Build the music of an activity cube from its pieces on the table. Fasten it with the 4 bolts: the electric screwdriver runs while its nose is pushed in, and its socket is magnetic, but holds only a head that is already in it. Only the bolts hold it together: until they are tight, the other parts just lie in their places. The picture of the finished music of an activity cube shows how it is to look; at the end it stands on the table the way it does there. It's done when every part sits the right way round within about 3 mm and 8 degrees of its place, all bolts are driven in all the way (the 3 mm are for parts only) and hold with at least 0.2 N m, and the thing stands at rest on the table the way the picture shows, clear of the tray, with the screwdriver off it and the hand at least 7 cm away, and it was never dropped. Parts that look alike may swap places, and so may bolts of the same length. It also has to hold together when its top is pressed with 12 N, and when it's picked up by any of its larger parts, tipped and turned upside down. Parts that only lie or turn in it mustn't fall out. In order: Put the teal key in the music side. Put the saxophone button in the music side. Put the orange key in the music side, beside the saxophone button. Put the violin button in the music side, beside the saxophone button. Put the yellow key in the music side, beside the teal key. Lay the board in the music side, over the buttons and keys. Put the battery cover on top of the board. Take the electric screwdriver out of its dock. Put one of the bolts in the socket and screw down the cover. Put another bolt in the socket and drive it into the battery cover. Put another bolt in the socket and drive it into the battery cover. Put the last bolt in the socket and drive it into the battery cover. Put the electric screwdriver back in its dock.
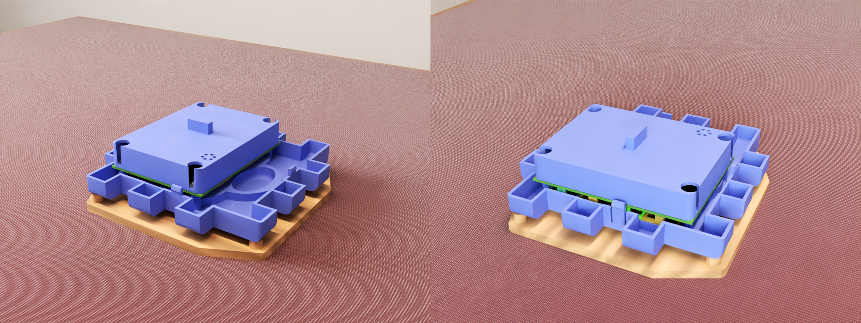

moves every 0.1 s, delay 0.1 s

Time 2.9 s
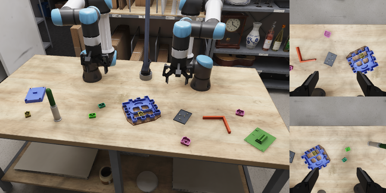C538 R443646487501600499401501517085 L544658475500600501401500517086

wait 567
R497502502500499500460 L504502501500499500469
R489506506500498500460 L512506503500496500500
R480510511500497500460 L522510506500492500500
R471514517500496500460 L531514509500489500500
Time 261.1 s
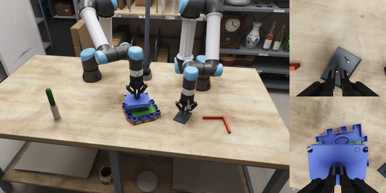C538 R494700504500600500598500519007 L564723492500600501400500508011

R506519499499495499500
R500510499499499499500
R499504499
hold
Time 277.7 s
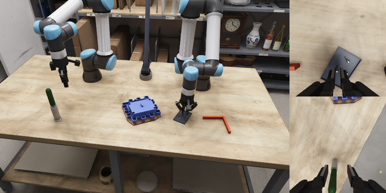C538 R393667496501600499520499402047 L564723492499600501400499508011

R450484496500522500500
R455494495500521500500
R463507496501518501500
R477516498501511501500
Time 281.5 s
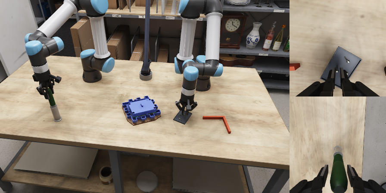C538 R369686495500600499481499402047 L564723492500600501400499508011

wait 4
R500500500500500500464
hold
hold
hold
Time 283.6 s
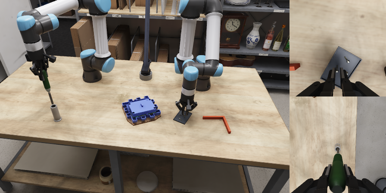C538 R369655495500600499481499402030 L564723492500600501400500508011

hold
hold
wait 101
L500501500
L500503499500501500500
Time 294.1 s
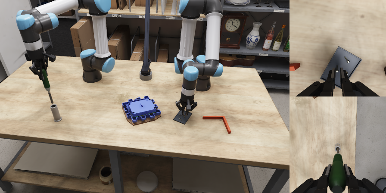C538 R369655495500600499481499402030 L564723492500600501400500508011

L500505499
L500505499500502500500
L500505499
L500505499500501500500
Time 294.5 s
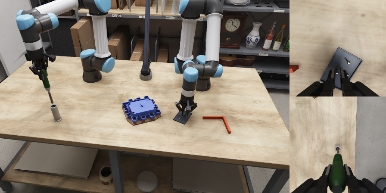C538 R369655495500600499481499402030 L564725491500600501400499509011

L500505499
L500505499
L500505500
L500505500
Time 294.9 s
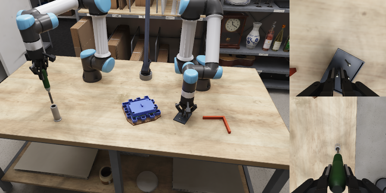C538 R369655495500600499481499402030 L564727491500600501401499510011

hold
hold
hold
hold
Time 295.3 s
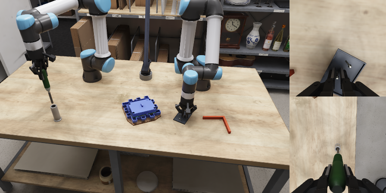C538 R369655495500600499481499402030 L564728491500600501401499510011

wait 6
L500500500500500500489
hold
hold
hold
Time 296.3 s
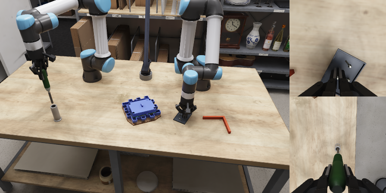C538 R369655495500600499481499402030 L564728491500600501401499510003

L500498500
L500493500
L501490500
L501488500
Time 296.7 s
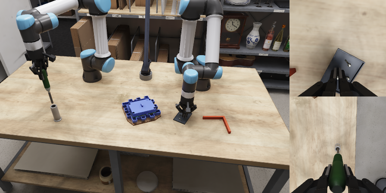C538 R369655495500600499481499402030 L564727491500600501401499510003

L500488500
L500489500
L500493500
L500497500
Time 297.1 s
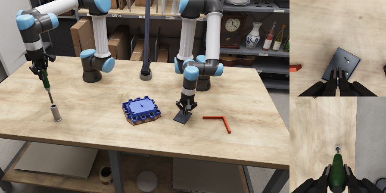C538 R369655495500600499481499402030 L565722491500600501401499510003

hold
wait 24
R502498500 L500497500
R511497500500500499500 L500489500
R522495500 L499479500500499501500
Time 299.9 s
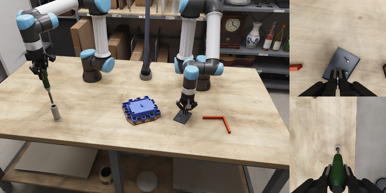C538 R369655495500600499481499402030 L565721491500600501401499510003

R534495499499499498500 L496468499501494504500
R545495499499499496500 L492463498502489508500
R549494499499500496500 L486474498504482512500
R550493499499500496500 L482488498506477516500
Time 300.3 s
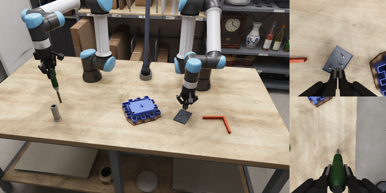C538 R383653494503600499482499402030 L563709491494600501400494501003

R552493500500500495500 L481495497508475517500
R552493501500500495500 L481496497509475518500
R553493501499500496500 L480496497511476518500
R553493501499499496500 L480496497512477517500
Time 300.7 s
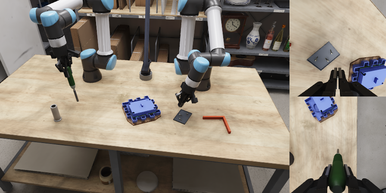C538 R406650493509600498481500402030 L555705490470595506410474464003

R552493501499499495500 L481496497514477517500
R553493501499500495500 L481496498515477517500
R553494501500500495500 L481496498517478517500
R554495501500500495500 L481495498518479516500
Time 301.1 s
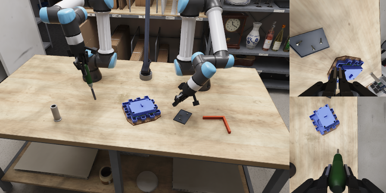C538 R429648493514599496482499402030 L546702489446584510436467431003

R554494500499500495500 L481495498520480516500
R553491499499500495500 L480495498520482516500
R553493499499499495500 L481495497520484516500
R552494499499499496500 L484496497519486514500
